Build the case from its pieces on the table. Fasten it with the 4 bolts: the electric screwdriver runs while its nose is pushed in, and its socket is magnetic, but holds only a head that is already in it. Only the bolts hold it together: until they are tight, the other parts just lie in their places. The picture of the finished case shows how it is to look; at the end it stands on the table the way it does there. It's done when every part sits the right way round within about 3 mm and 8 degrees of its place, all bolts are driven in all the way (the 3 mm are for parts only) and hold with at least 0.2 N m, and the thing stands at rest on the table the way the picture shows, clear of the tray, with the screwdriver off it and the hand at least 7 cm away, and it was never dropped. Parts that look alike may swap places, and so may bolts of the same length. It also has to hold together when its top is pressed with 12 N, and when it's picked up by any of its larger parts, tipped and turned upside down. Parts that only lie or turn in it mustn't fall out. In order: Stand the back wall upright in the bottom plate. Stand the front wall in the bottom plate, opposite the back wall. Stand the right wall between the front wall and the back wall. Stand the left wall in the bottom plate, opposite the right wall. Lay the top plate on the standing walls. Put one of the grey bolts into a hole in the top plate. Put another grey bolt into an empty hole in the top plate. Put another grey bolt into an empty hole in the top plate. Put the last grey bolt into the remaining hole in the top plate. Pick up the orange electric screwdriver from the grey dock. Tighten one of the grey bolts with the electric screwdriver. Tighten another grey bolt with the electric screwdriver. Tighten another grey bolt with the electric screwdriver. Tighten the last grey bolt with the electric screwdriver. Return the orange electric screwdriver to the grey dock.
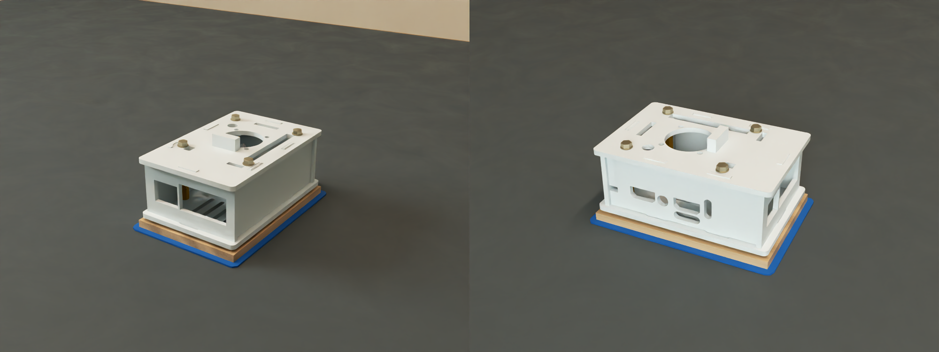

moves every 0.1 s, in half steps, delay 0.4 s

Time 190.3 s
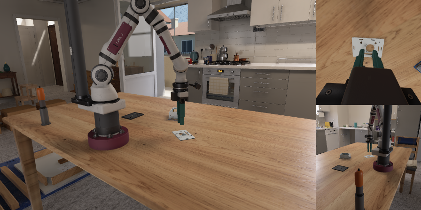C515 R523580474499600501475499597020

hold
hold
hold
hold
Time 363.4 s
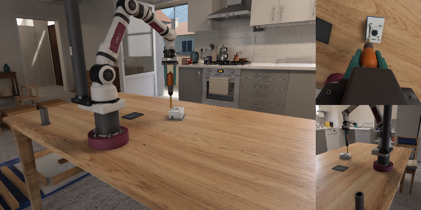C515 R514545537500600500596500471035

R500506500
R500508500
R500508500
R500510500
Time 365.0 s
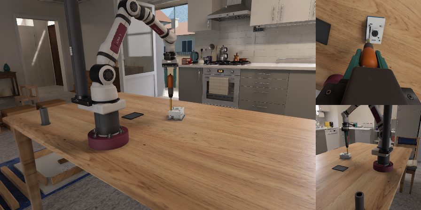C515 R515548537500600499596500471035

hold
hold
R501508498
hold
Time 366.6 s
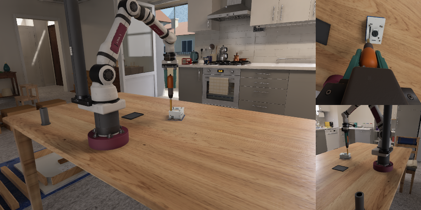C515 R515549537500600499596499471035

hold
hold
hold
hold
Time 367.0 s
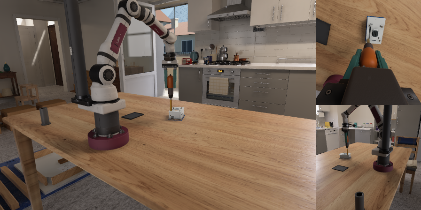C515 R515549537500600499596500471035

hold
R500508500
hold
hold
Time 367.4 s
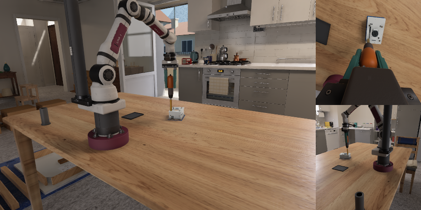C515 R515549537500600499596500471035

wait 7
R509504496502500508500
R524500491507500520500
R533502487508500530500
R538508487509502533500
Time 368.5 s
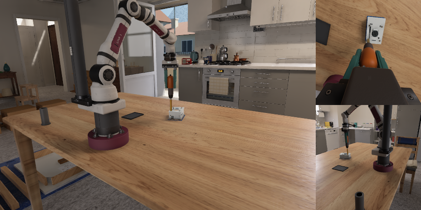C515 R515549537500600499596500471035

R538512490509502533500
R538514490509500533500
R529512494509500524500
R516508496506500513500
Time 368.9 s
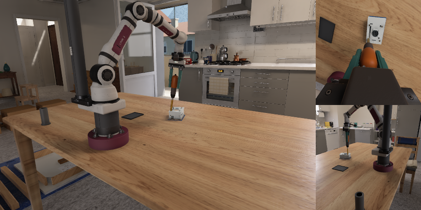C515 R520548535484599504594517472035

R507502500
R503498499
R502496501
hold
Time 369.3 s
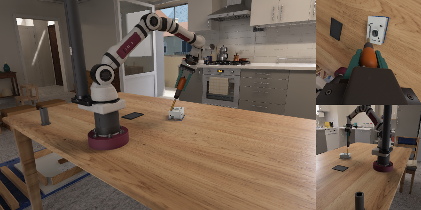C515 R526550533463592509588538473035

R502496501
hold
hold
hold
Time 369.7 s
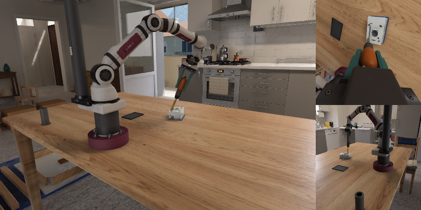C515 R527550533463592510588539473035

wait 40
R500492500499500497500
R497486501499500495500
R496480500496500491500
R496478500495500488500
R497482501496500484500
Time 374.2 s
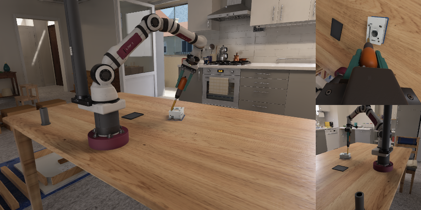C515 R527549533463592510588539473035

R499486502497500482500
R499488502492500477500
R498488499490500473500
R499488497491500472500
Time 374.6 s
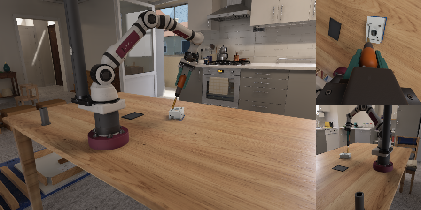C515 R527546533469595508591532472035

R498490499493500475500
R497494501496500484500
R498500499496500491500
R499506497
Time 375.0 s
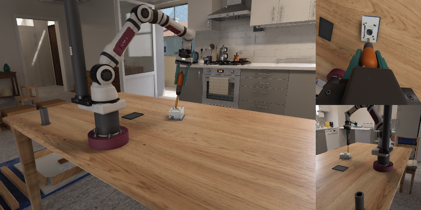C515 R526544533486599503595515471035

R498508499
R500506500
hold
R500498500501500498500
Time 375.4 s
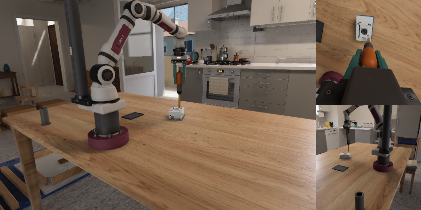C515 R526543533499600499596501471035

hold
hold
hold
hold
